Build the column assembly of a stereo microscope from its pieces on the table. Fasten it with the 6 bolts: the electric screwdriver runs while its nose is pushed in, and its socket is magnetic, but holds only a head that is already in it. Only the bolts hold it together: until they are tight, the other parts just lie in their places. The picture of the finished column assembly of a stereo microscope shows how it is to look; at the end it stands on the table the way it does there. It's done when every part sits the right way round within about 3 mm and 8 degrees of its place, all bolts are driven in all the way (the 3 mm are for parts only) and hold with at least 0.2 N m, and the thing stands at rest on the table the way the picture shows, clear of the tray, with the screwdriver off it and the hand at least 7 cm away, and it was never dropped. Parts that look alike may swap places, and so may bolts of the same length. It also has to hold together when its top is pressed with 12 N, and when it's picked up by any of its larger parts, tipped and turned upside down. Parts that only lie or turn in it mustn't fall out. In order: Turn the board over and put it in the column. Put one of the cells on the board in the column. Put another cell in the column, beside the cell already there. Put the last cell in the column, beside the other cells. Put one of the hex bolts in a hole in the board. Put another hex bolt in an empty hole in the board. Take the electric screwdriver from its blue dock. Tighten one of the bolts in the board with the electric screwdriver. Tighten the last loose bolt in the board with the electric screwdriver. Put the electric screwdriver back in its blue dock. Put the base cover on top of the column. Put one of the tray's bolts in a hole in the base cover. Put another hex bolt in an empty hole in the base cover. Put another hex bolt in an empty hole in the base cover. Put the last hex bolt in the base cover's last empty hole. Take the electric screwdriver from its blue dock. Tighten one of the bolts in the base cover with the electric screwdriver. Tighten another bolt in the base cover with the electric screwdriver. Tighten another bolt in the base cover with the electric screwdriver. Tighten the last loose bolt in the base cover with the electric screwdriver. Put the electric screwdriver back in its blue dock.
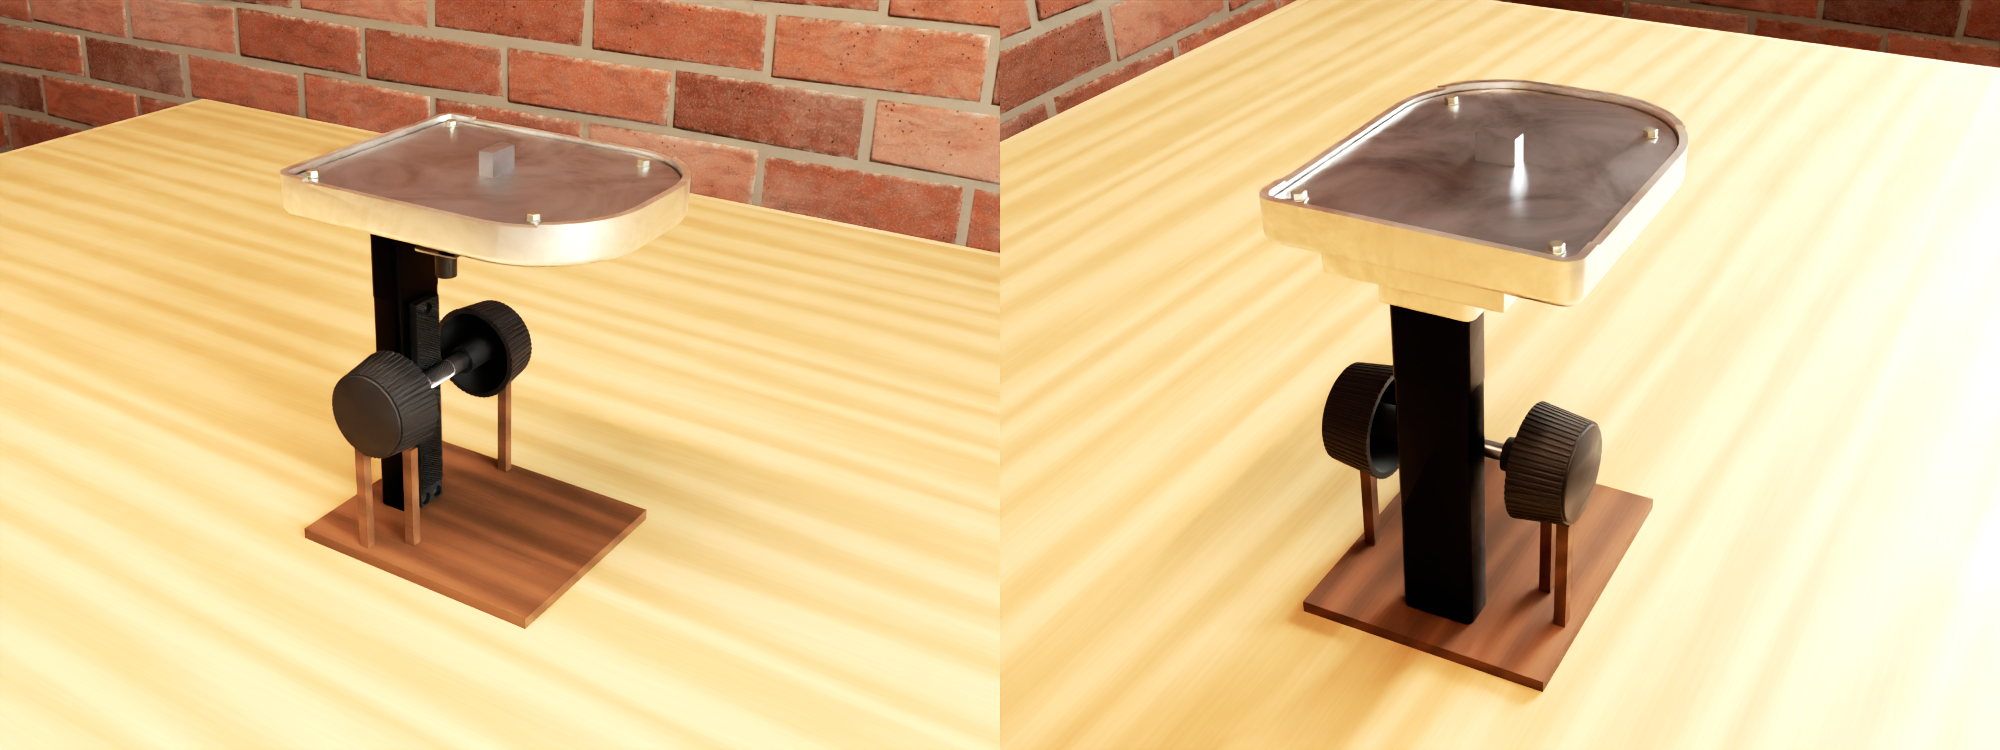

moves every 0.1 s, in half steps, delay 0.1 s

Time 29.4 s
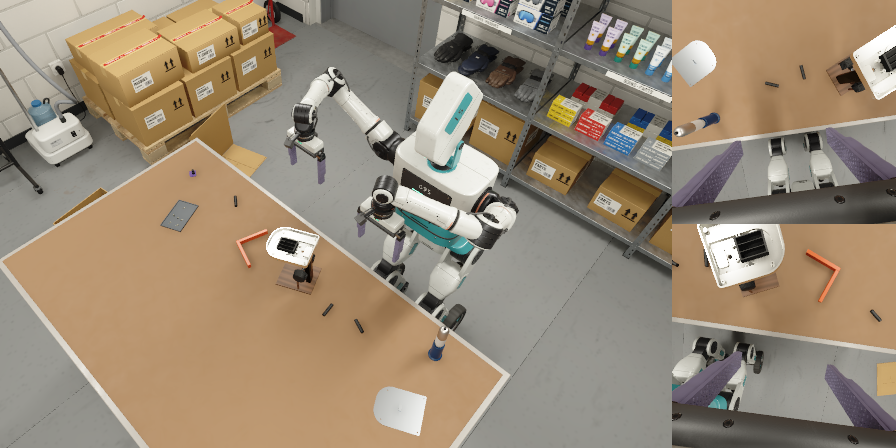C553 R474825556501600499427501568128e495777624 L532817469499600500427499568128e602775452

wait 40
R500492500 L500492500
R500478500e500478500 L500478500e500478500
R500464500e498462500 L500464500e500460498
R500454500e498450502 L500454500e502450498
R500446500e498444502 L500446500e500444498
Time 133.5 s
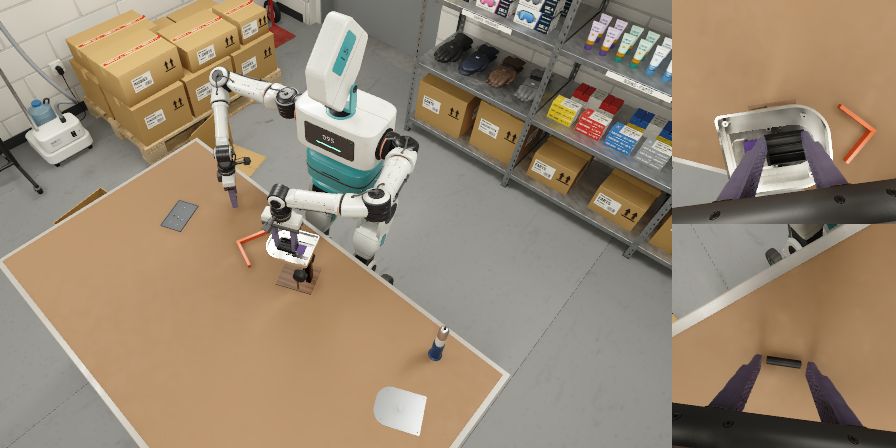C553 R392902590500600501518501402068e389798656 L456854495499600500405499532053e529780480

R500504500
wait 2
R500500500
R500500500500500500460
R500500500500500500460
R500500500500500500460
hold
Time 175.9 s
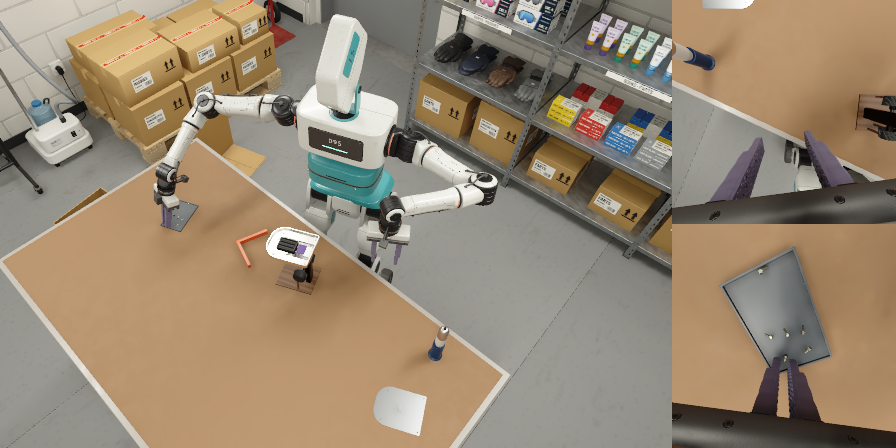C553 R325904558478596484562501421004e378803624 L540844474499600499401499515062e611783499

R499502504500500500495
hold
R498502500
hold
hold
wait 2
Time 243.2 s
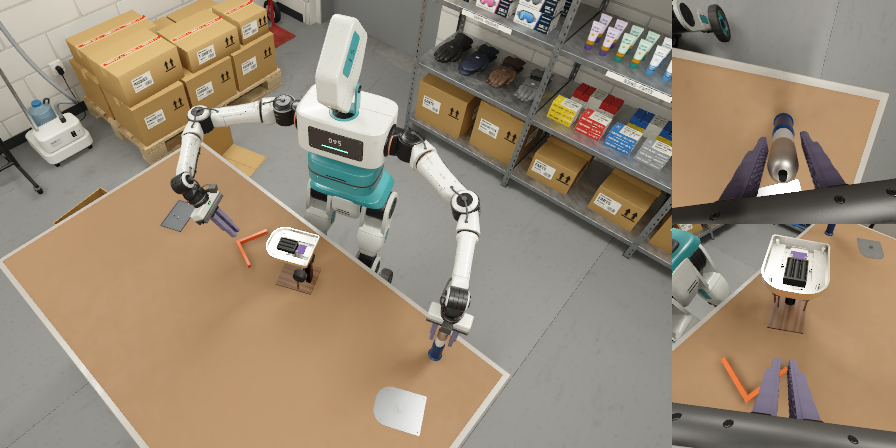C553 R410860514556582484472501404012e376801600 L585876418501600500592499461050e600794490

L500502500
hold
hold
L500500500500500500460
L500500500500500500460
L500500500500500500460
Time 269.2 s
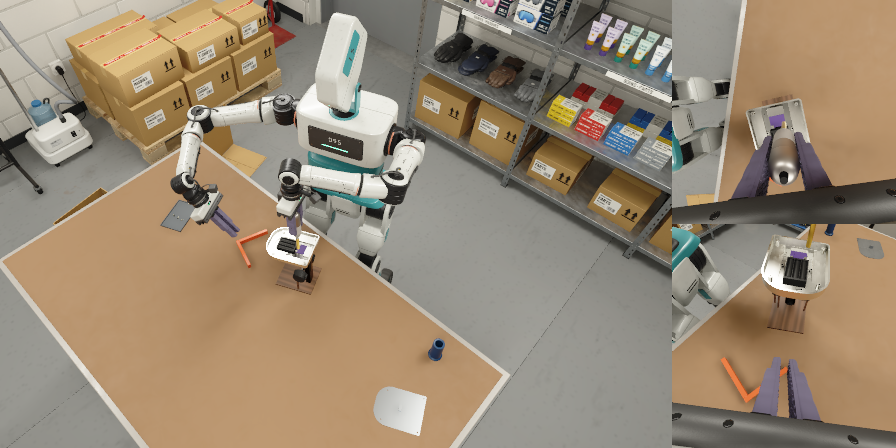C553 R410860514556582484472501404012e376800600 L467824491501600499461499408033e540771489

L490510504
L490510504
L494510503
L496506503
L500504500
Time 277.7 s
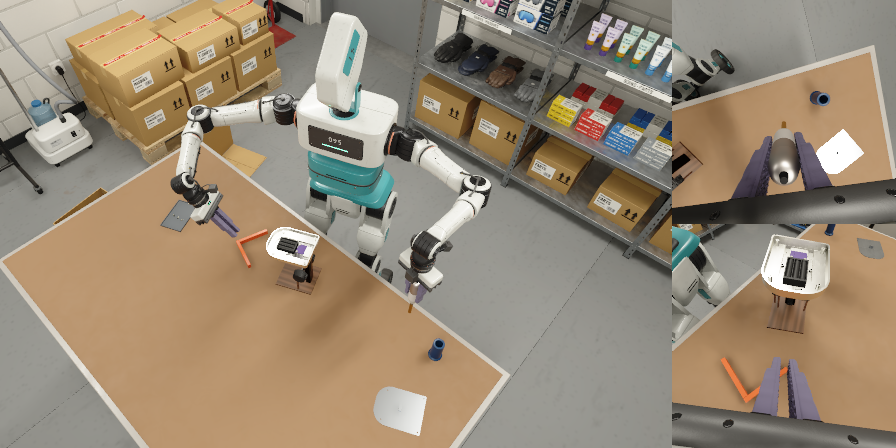C553 R410860513556582484472501404012e376800600 L564837433501600500567500426033e606782494

L580524453498474498500
L572526456500476498500
L561528464500480498500
L547528474498486498500
L530524483498492498500
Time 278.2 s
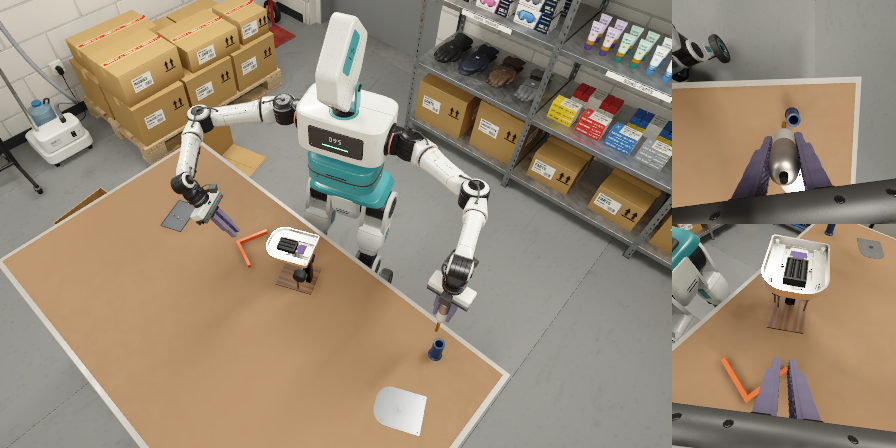C553 R410860513556582484472501404012e376800600 L582844422501600501581500442033e604785493

L513518492500496500500
L502512498
hold
hold
hold
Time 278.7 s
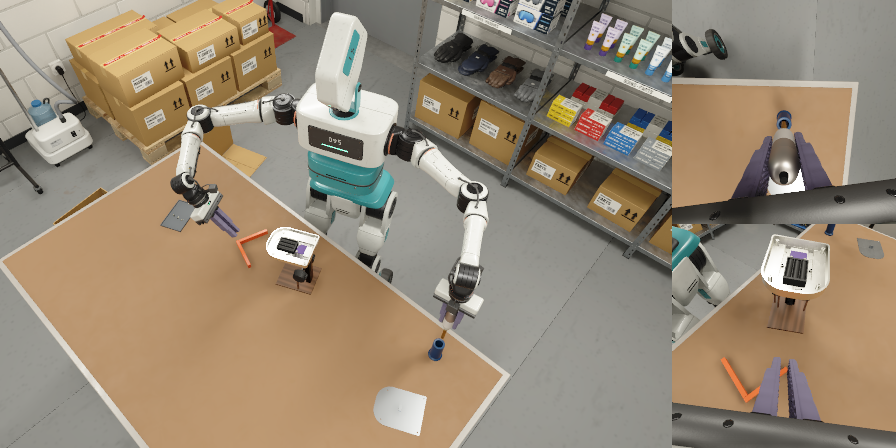C553 R410860513556582484472501404012e376800600 L586849420501600500583499445033e604787493

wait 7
L498500500
L498506498
L495514497
L493524495
L495534493
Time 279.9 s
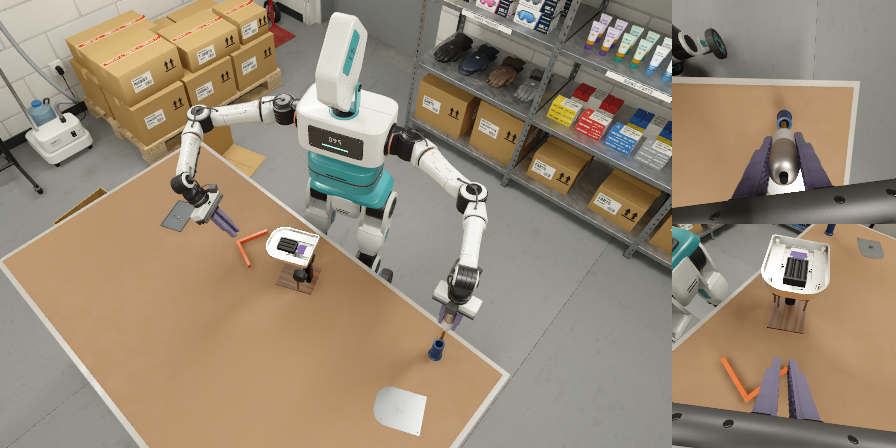C553 R410860513556582484472501404012e376800600 L585852419501600500583499445033e603788492

L497546494e495510497
Re500504500 L497556496
L500560498
L500558500
L498548500e498512498
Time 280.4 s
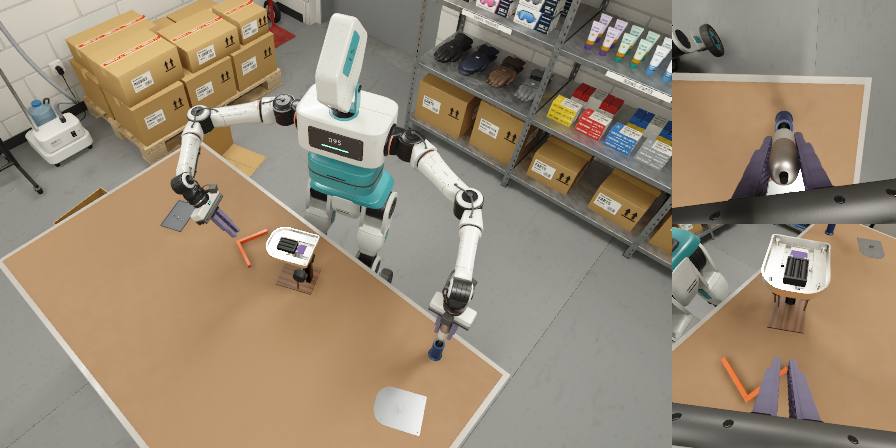C553 R410860513556582484472501404012e376800600 L585867418501600500583499445033e602794491

L498540500
L498532500
L500522500
L500512500
L500506500
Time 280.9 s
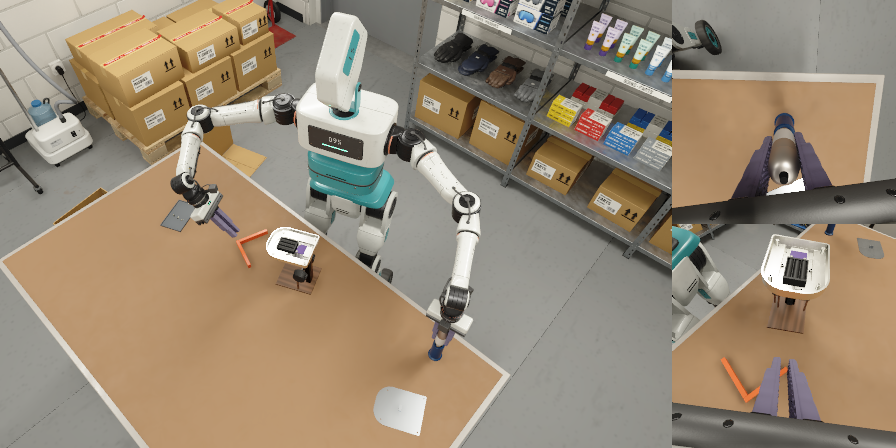C553 R410860513556582484472501404012e376800600 L585876418501600500583499445033e601796491

L500502500
L500502500
L500502500
L500502502
hold
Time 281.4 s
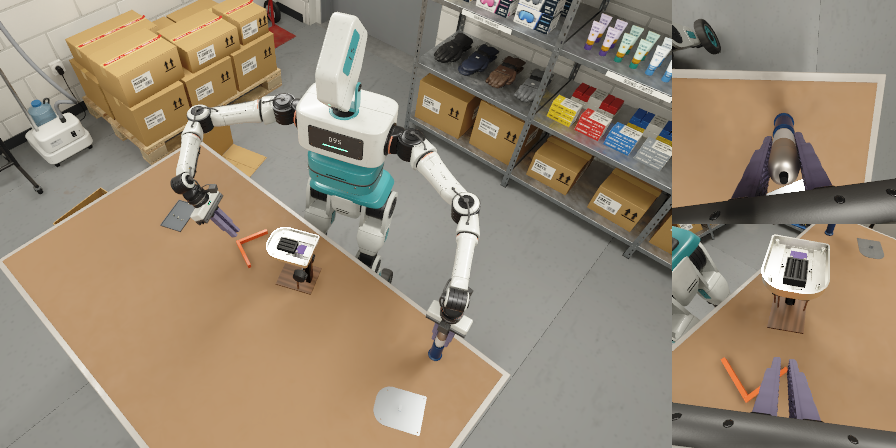C553 R410860513556582484472501404012e376800600 L585877418501600500583499445033e600797490

hold
hold
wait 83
L500502502500500500525
hold
hold
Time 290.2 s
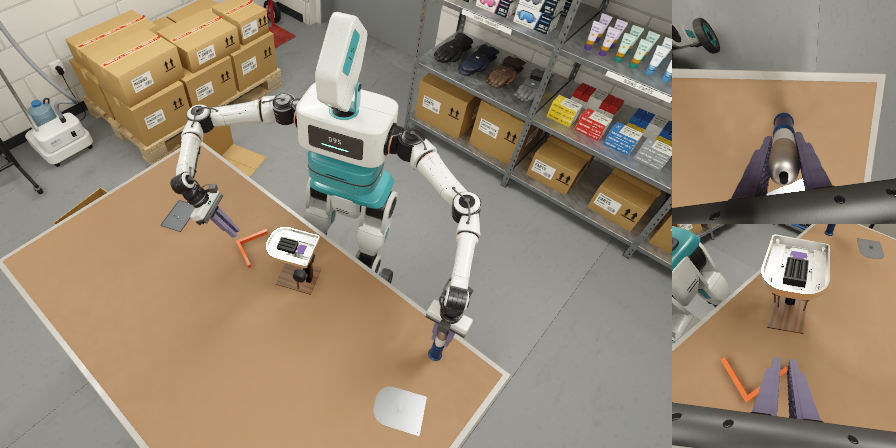C553 R410860514556582484472501404012e376800600 L585877418501600499583499445033e601797491

hold
hold
hold
R500494500 L500494500
R500484502 L500484500
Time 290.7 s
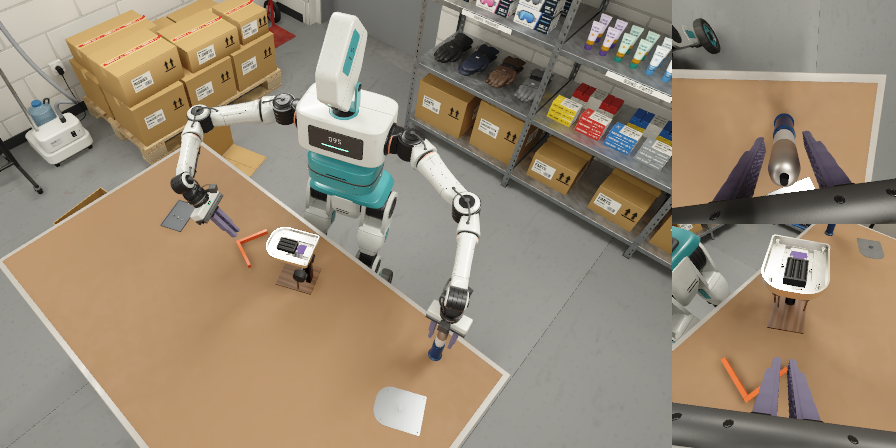C553 R410860514556582484472501404012e376800600 L585877418501600500583499445058e601797491

R500470502 L500468498
R500452500 L498450498
R500442500 L500434500
R502440500 L500422500
R502448500 L500422500
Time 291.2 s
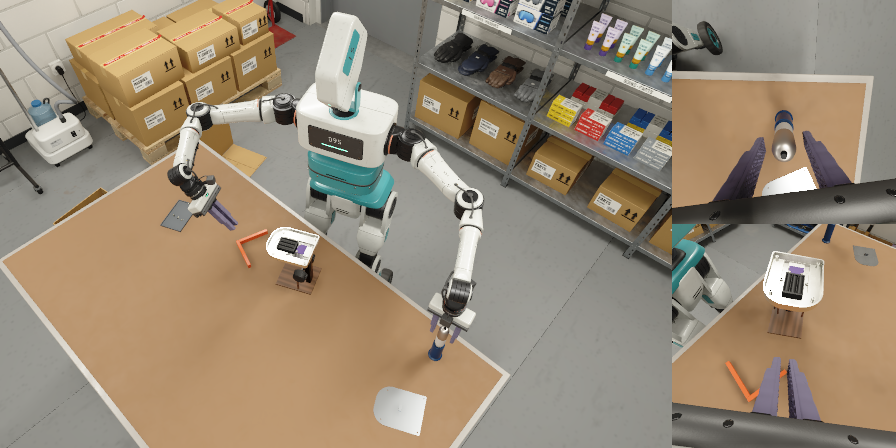C553 R410847514555582484472501404012e376796600 L585862418501600499583499445058e602791492

R500462500 L500432500
R500478500 L502448500
R500490500 L500464502
L500480502
L500492500
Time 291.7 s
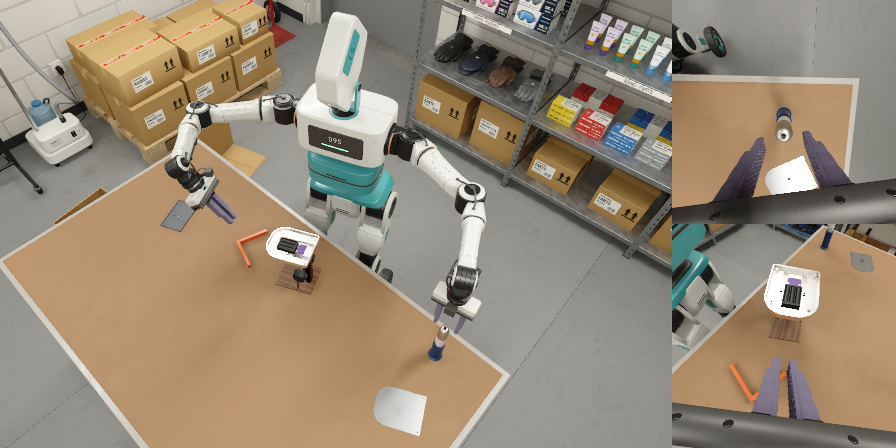C553 R410841514556582484472501404012e376795600 L585849418501600499583499445058e602787492

hold
hold
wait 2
R502500498 L504500501 B500500504
R507500493500498500500 L513500506500498500500 B500500511
R514500484500494500500 L528500512500494500500 B500500520
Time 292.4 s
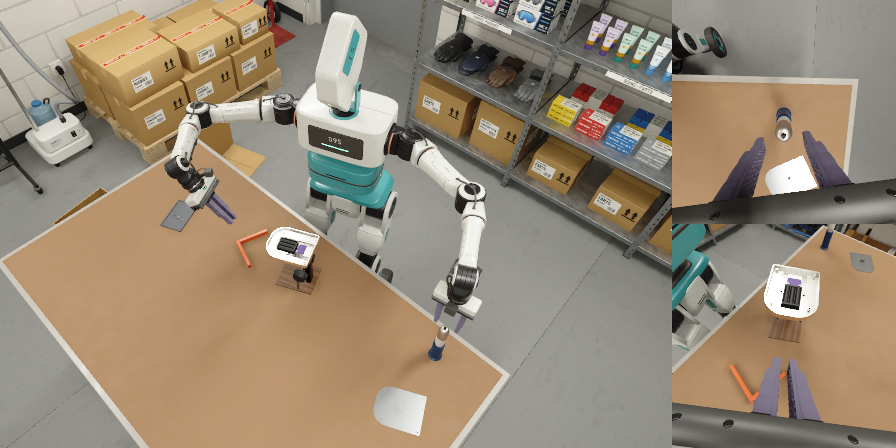C553 R411841513556582485473501404012e376795597 L587849419501600500584499446058e604787493

R519500477500492500500 L539502516500492500500 B500500528
R523500476500492500500 L544502519500494500500 B500500536
R523500478500494502500 L542500522500494500500 B500500543
R523500478500494502500 L540498524500492502500 B500500550
R523500480500494500500 L536500525500492502500 B500500557
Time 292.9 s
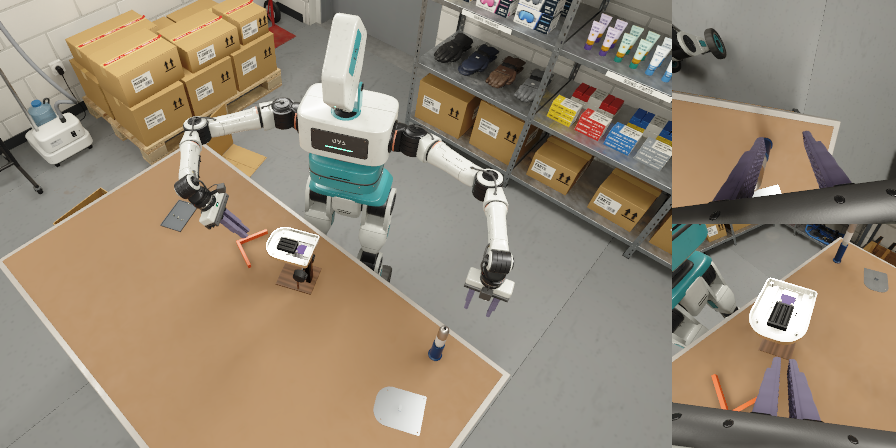C553 R428841495557582497492501400012e380795568 L619849436501600500593499463058e625787514

R523500482500494500500 L532500523502494500500 B500500562
R522500486498496500500 L528500524502496500500 B500500567
R519500489498496500500 L524500523500496500500 B500500572
R519500491500496500500 L520500523500496500500 B500500576
R517498493500496500500 L515500520500496500500 B500500578
